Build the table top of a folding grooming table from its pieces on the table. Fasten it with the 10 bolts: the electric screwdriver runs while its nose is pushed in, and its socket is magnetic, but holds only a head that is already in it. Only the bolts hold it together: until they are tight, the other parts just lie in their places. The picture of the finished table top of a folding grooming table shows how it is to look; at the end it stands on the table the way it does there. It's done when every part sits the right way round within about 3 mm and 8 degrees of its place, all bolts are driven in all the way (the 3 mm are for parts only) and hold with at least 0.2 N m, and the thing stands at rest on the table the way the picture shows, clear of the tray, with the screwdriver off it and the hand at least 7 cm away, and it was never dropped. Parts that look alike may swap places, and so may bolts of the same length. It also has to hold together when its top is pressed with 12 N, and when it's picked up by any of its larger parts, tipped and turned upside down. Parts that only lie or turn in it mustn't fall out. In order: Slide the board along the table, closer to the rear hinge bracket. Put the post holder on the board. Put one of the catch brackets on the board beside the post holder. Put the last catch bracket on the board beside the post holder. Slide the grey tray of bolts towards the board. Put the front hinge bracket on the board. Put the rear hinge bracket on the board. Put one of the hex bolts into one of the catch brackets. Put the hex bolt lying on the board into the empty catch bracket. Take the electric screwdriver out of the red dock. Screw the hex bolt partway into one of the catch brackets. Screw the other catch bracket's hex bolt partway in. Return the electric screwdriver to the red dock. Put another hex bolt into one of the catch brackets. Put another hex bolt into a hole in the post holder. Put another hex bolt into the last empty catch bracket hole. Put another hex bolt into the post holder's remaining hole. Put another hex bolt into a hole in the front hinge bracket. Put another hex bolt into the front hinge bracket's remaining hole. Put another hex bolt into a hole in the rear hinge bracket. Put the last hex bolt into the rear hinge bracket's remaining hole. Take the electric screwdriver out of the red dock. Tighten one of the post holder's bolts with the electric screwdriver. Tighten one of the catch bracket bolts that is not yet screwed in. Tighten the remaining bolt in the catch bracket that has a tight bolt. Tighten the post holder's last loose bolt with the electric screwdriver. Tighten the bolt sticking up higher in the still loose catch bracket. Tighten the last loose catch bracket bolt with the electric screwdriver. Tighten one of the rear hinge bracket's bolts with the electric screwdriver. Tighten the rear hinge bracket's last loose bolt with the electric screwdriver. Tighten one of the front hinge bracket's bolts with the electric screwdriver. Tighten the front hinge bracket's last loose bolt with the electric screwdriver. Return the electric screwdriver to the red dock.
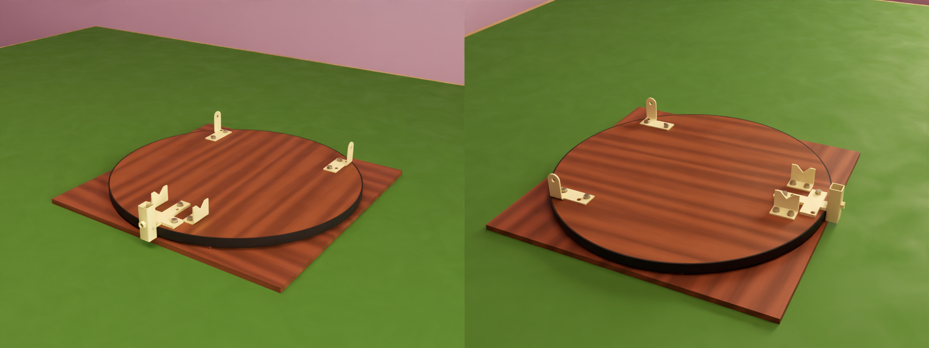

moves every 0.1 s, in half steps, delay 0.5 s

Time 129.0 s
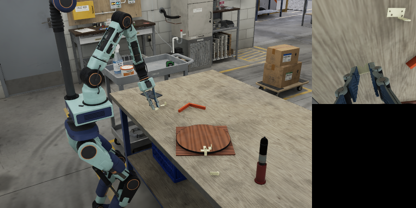C524 R487703692532591472588483545023e448560678

R524496475503534486500
R524498477503534486500e512510501
R524498477501534486500
R524498477501536484500
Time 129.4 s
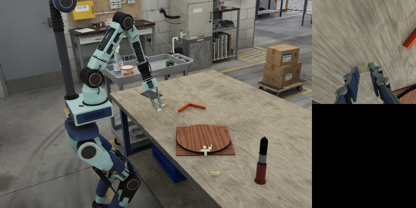C524 R492703687530589465595475519023e450562678

R524498477501534484500
R524498475501534484500
R524498477501534482500
R524496477499532482500
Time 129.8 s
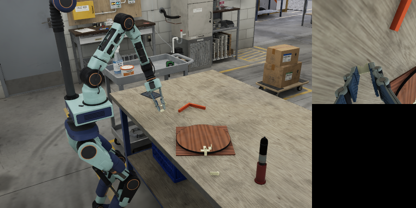C524 R497702683529587459594466493023e452563679

R524496477499532482500
R524498477501532482500
R524496477499532480500
R524496477499532478500
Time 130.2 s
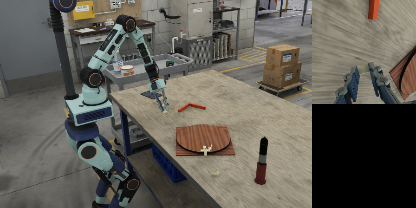C524 R502701677527584452584456469023e454566681

R524498477499530478500
R524498477499530480500
R524498477499532478500
R524498475499530478500
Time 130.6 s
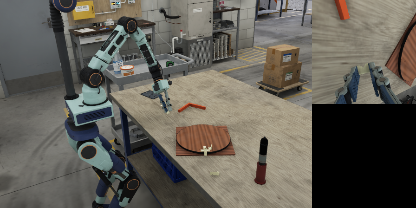C524 R507701673525580446567446450023e455568683

R524496477500530476500
R524498477500528476500
R524498477500528476500
R524498477500528476500
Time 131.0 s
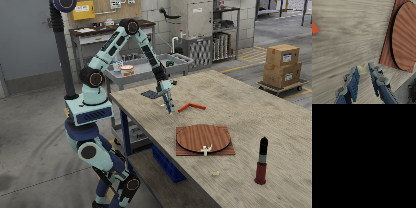C524 R512700668524576440544436437023e457571685

R522498477500528476500e514520505
R524498477498528474500
R524498475498526474500
R522498477498526474500
